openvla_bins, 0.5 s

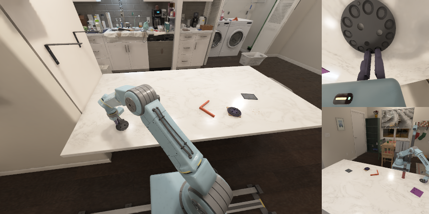R -308 110 767, 0 72 70, -42 63 -65, 10. Base. Camera 1397, 0 -71 -70

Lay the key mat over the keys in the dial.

128 128 128 128 128 128 0 128 128 128
